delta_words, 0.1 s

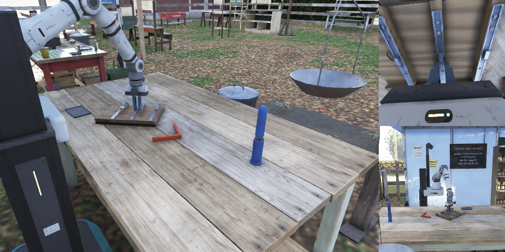R -277 527 1307, -1 99 -12, 99 0 -12, 13. Base. Camera 578, 0 44 90, 100 0 0

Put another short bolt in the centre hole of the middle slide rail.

R up 3 B500500500
